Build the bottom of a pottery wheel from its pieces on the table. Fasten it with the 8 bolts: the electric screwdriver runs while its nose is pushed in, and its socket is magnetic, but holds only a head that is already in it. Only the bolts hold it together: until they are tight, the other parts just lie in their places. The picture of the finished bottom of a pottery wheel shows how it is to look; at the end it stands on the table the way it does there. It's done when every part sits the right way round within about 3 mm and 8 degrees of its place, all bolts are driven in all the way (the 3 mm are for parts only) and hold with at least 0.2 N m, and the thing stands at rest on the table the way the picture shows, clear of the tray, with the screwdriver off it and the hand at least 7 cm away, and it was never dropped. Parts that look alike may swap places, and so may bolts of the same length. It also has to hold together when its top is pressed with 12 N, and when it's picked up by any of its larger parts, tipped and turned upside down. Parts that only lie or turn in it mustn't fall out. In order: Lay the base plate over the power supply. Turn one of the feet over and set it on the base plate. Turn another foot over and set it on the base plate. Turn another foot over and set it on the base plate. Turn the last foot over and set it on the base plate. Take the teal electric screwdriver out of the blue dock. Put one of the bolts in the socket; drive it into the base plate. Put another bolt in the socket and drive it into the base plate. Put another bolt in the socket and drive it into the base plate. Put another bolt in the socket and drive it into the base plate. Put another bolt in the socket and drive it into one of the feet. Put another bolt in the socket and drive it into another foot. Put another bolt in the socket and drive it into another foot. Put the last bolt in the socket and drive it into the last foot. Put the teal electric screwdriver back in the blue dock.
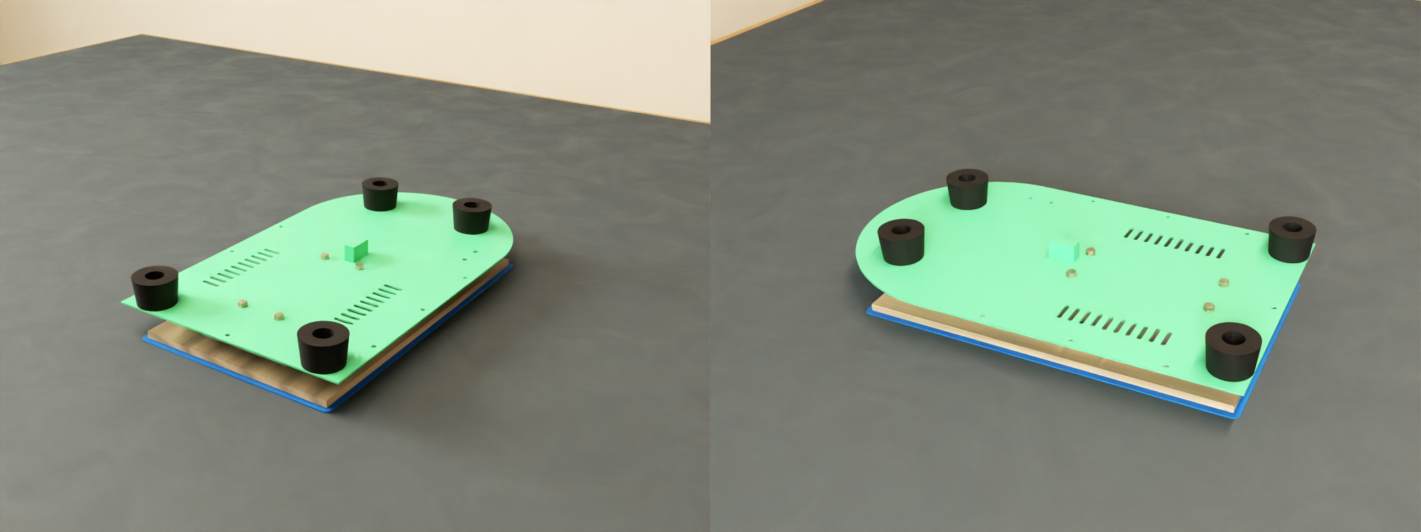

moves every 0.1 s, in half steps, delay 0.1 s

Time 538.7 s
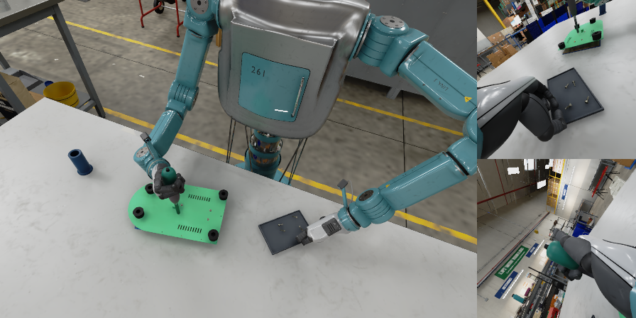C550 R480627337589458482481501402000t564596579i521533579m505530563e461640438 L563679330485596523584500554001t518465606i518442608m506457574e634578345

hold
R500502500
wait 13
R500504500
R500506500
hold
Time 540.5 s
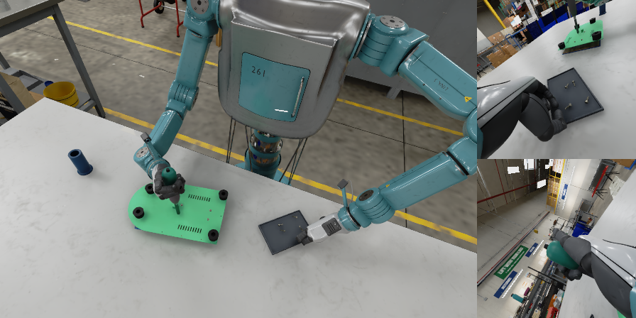C550 R480627337589458482481501402000t565596579i521533579m505530563e461640438 L563679330485596523584500554001t518465606i518442608m506457574e634578345

hold
R497506499
hold
hold
hold
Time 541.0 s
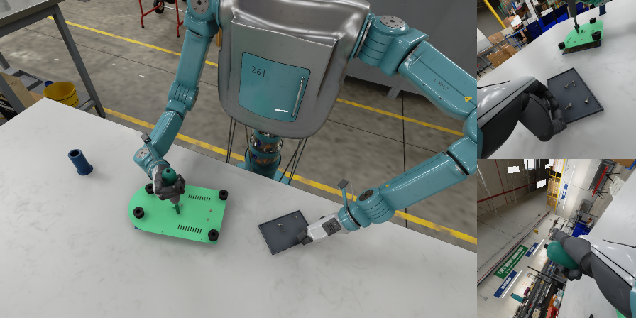C550 R480627337589459482481501402000t565596579i521533579m505530563e461640438 L563679330485596523584500554001t518465606i518442608m506457574e634578345

hold
hold
R498506501e519504495
hold
R500506500
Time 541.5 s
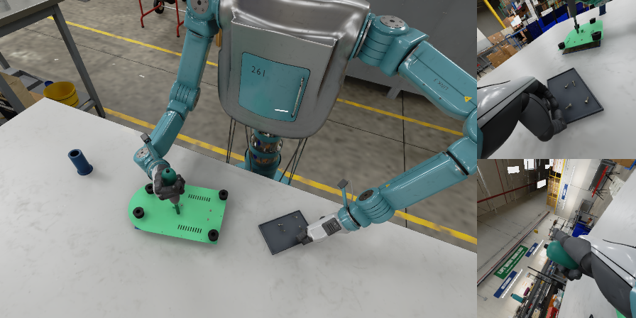C550 R480627337589458482481501402000t565596578i521533579m505530563e463640437 L563679330485596523584500554001t518465606i518442608m506457574e634578345

R500508500
hold
hold
hold
R498508501
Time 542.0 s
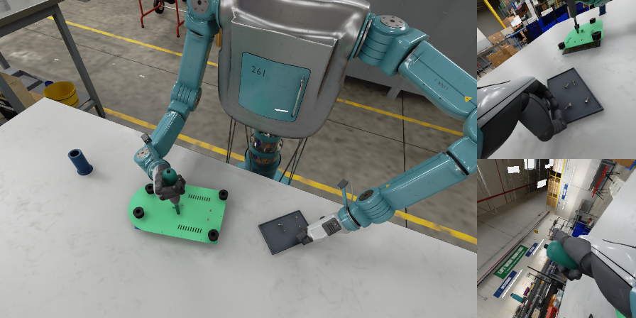C550 R480628337589459482481501402000t565596578i521533579m505530563e463640437 L563679330485596523584500554001t518465606i518442608m506457574e634578345

hold
hold
hold
hold
R499508498
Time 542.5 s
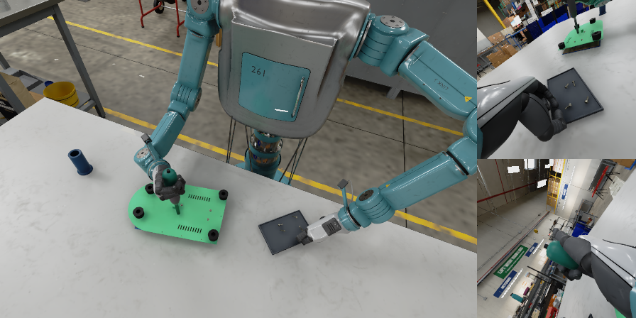C550 R480628337589459482481501402000t565596578i521533579m505530563e463640437 L563679330485596523584500554001t518465606i518442608m506457574e634578345

hold
hold
R498506501
hold
R498508501
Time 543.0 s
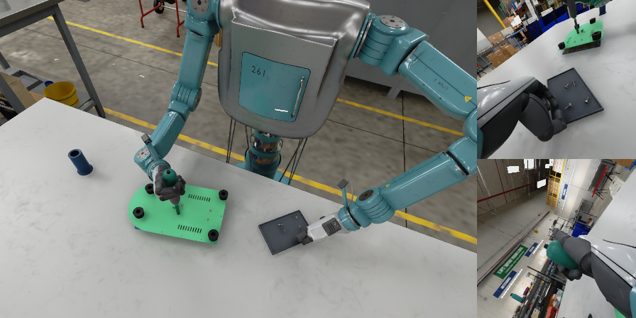C550 R480628337589459482481501402000t565596578i521533579m505530563e463640437 L563679330485596523584500554001t518465606i518442608m506457574e634578345

hold
hold
hold
hold
hold
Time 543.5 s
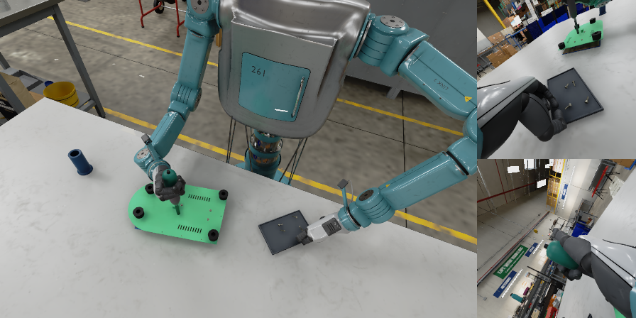C550 R480628337589459482481501402000t565596578i521533579m505530563e463640437 L563679330485596523584500554001t518465606i518442608m506457574e634578345

hold
hold
hold
hold
hold
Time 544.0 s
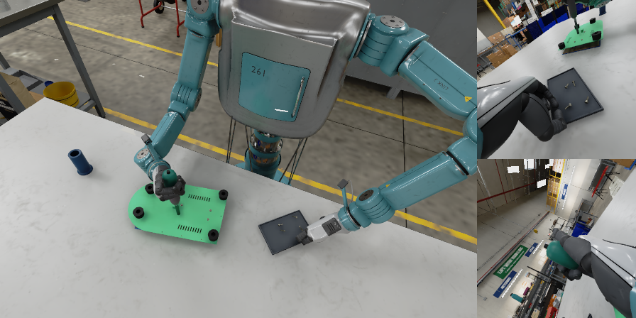C550 R480629337589459482481501402000t565596578i521533579m505530563e463640437 L563679330485596523584500554001t518465606i518442608m506457574e634578345

R500508500
hold
R498506501
R498506501
hold
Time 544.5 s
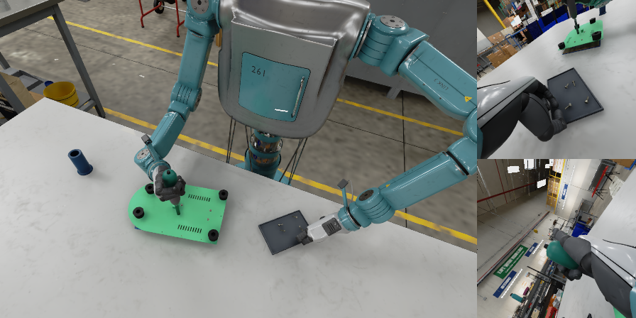C550 R480629337589459482481501402000t565596578i521533579m505530563e463640437 L563679330485596523584500554001t518465606i518442608m506457574e634578345

hold
hold
Ri501501489
hold
hold
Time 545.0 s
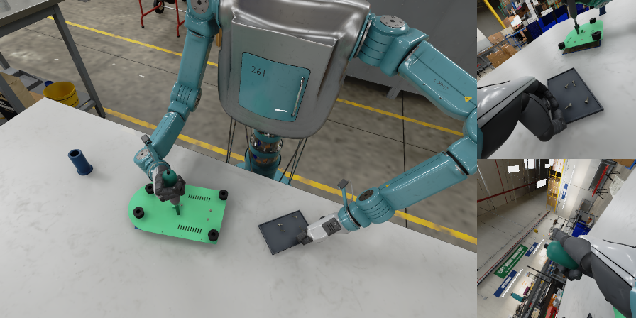C550 R480629337589459482481501402000t565596578i521533578m505529563e463640437 L563679330485596523584500554001t518465606i518442608m506457574e634578345

hold
hold
hold
R500508500
hold
R498506501
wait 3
L499500503
L496502506500498500500
L493502509500496500500e486490491
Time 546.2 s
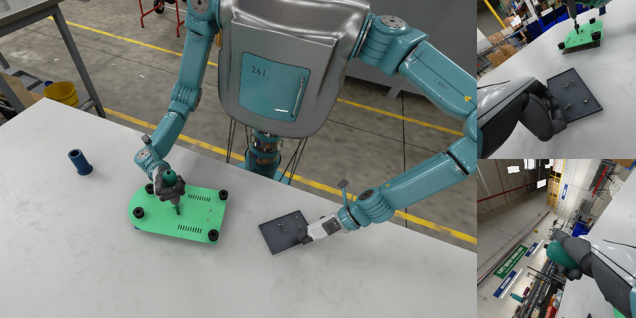C550 R480629337589459482481501402000t565596578i521532578m505529563e463640437 L562679330485596523584500555001t518465606i518442608m506457574e633578344

L495502508500494500500
R500506500 L495502510e493496494
L495502508500496500500e497500497
L493502509500496500500e497500499
L497504508
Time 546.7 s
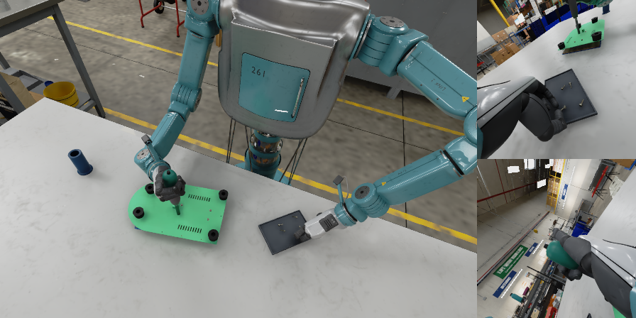C550 R480629337589459482481501402000t565596578i521532578m505529563e463640437 L561680333484596522581500558001t518465606i518442608m506457574e631577343

L498508505e500508500
L498508501
L497508499e503510503
hold
L500504500
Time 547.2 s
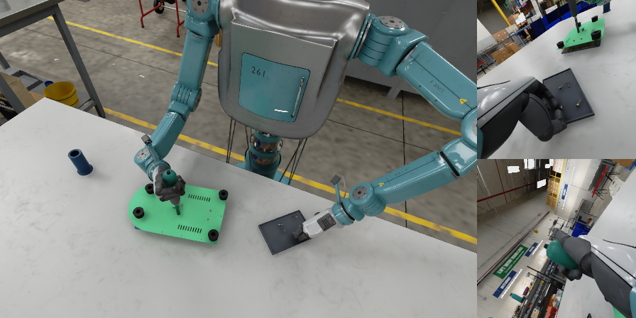C550 R480629337589459482481501402000t565596578i521532578m505529563e463641437 L561681333484596522581500558001t518465606i518442608m506457574e631579343

L500500500
hold
hold
hold
R498508501
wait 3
Lt500498500i501504500
Lt500496500i501505500
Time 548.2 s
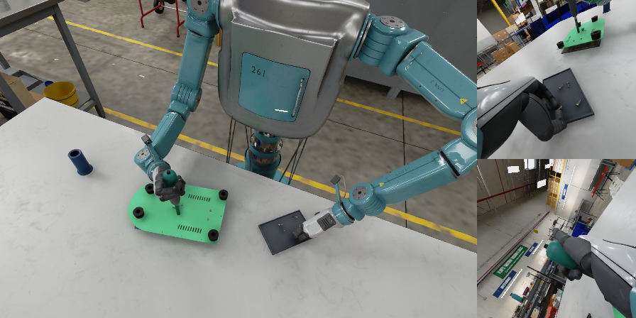C550 R480629337589459482481501402000t565596578i521532578m505529563e463641437 L561681333484596522581500558000t518464606i519442608m506457574e631579343

Li501505500
Li500504499
Lt500497500
Lt500497500
Lt500501500
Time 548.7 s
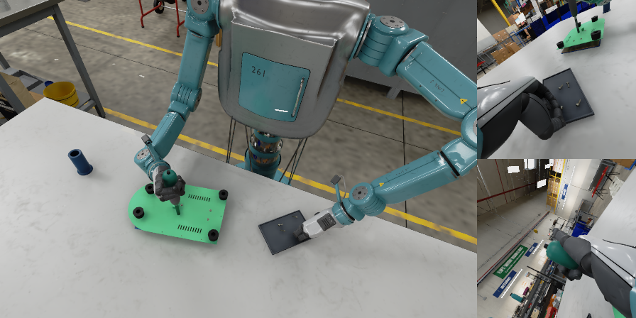C550 R480629337589459482481501402000t565596578i521532578m505529563e463641437 L561681333484596522581500558000t518461607i519448608m506457574e631579343

Lt500500499m500500498
Li501503499m500500497
Lt500499499
Li500502499m500500498
hold
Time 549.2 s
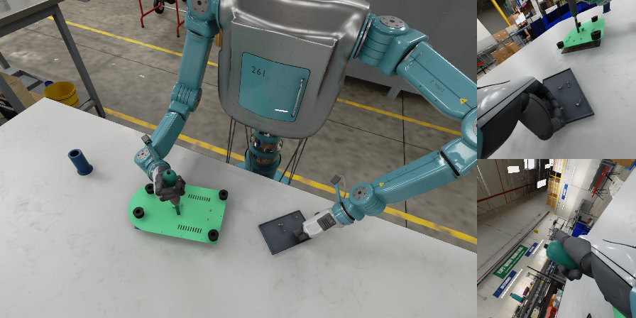C550 R480629337589459482481501402000t565596578i521532578m505529563e463641437 L561681333484596522581500558000t518461606i520448608m506456571e631579343

hold
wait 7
R500506500 L500500500
R500502500 L500498500
R500498500 L499494498
R499492498 L497486499
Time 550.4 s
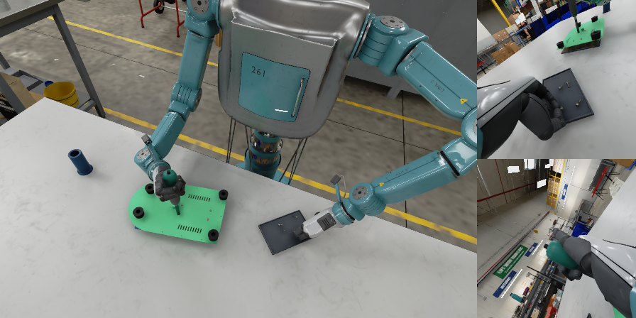C550 R480629337589459482481501402000t565596578i521532578m505529563e463641437 L561681333484596522581500558000t518461606i519448608m507456571e631578343

R499486498 L492476501503498503500
R498478501 L476468505509494512500
R501466502i501501489 L460462507512492521500
R504460500e483496506 L443462513520490529500
R507456497 L430462512524486536500
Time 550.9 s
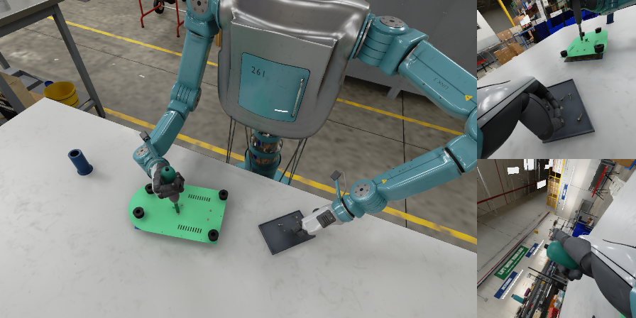C550 R480622337589458482481501402000t564596578i521531577m505529562e461640438 L552672335470591530578505563000t518461606i519448608m507456571e635580346

R516450496500498500500 L427462506526484539500
R526446494500494500500i501501489 L431462503527484541500
R540442487498492501500 L431462499527482543500
R552440480498490501500 L427462494529480547500
R562438478500490500500e491488465 L429460489532480550500e480604553
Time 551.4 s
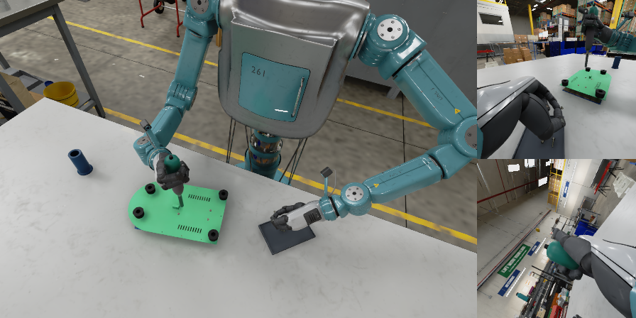C550 R489608334590457487486500401000t564596578i521531576m505529562e460639435 L531661336435563542563514576000t518461606i519449608m507456571e637603357

R564436477501488502500 L437460486533478552500
R564436477501488502500i501502489e481478456 L445460480533478552500
R563436476501488502500 L453462473533478552500
R565436475501488502500 L462462468533478552500
R567436474500488500500 L467462465532478550500
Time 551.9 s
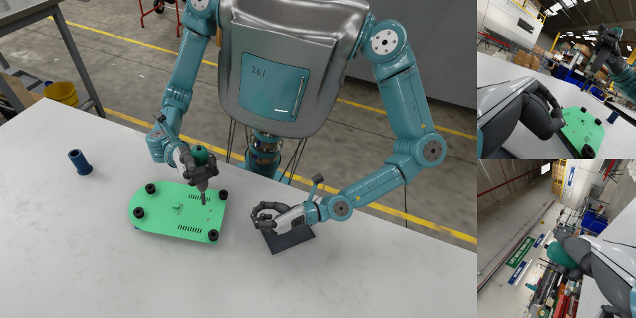C550 R504593329590457497497501400000t564596578i521531576m505529562e457633423 L517650331410519540543514589000t518461606i519449608m507456571e626626371

R568436476500490500500 L477464464529480547500
R566438477501490502500 L484468465527482543500
R562442478501490502500 L490474474521486533500
R557448480501490502500 L491482482515492522500
R544462485501492502500 L496492491507496512500
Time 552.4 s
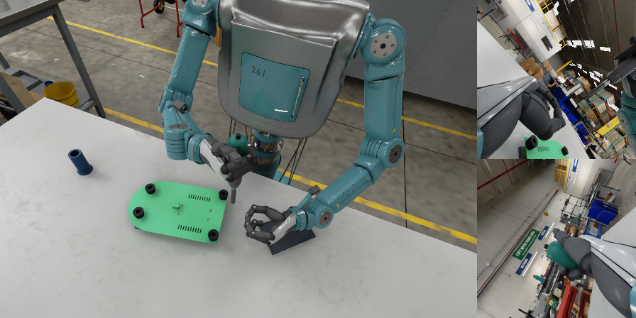C550 R523575323590457507508501400000t564596578i521531576m505529562e460625408 L512640322407475525525503597000t518461606i519449608m507456571e614636378

R527474492e501480476 L499496496
R514486497
hold
hold
hold
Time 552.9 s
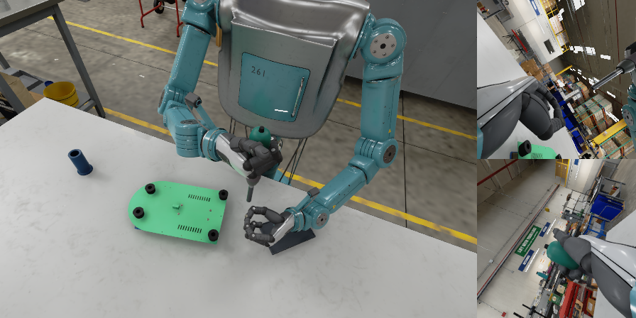C550 R527572322590457508510501400000t564596578i521531576m505529562e461623405 L512639321407472524524503597000t518461606i519449608m507456571e613636379

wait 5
R500498500498498501500
hold
hold
R500498500501500502500
hold
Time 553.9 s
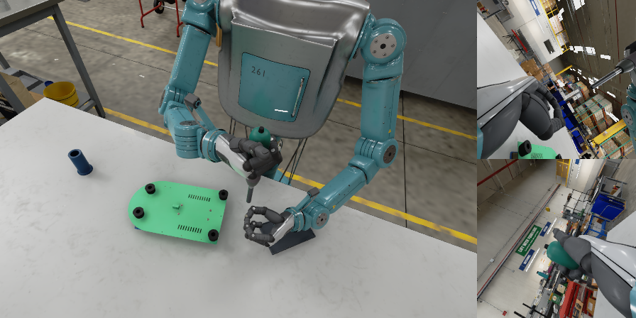C550 R527572322590457509511500401000t564596578i521531576m505529562e461623404 L512639321407473524524503597000t518461606i519449608m507456571e613636379

hold
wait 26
R501502502
R500508504500496500500 L500500500499502498500
R500516506500492500500 L500500500499506498500
R499528509501488502500 L500500500499508496500
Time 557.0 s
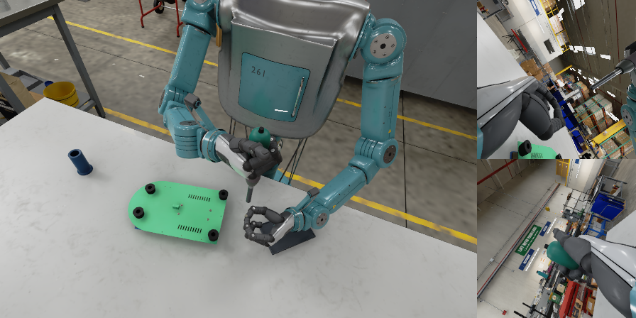C550 R527573322590457511512501401000t564596578i521531576m505529562e462624405 L512639321407473525525503597000t518461606i519449608m507456571e613635377

R500538511499484503500 L500500500499510496500
R501542513499482503500 L500500500498512494500
R502540512498482501500 L500500500500514494500
R502534506498482501500 L500500500500512494500
R501526502499484503500 L502498499499510496500
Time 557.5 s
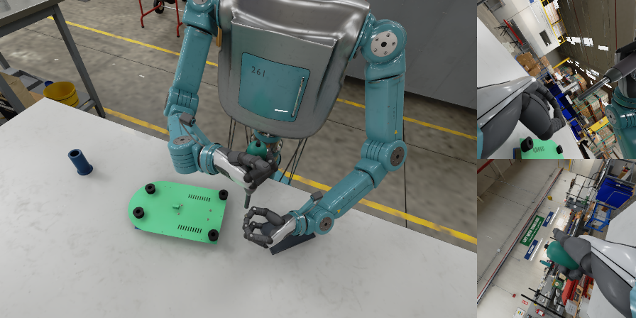C550 R527584325587458524527500404000t564596578i521531576m505529562e466625405 L512639322409477535535503593000t518461606i519449608m507456571e615631371

R500516500499488503500 L502500499499508498500
R500508500501492502500 L500500500499506498500
L500500500
R501498502
hold
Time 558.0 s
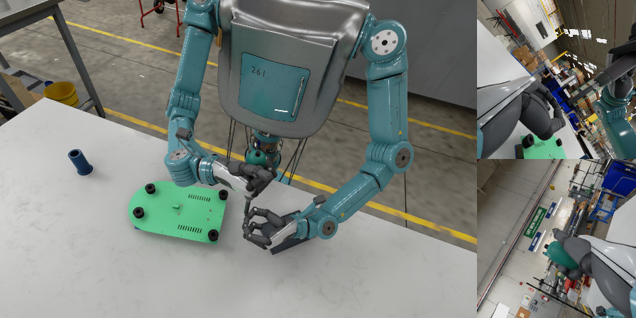C550 R526587326585458531534501406000t564596578i521531576m505529562e466624403 L512639321411479540540503591000t518461606i519449608m507456571e616630368

hold
R500500500498500501500
hold
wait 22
L500496500500498500500
L498492501498496501500
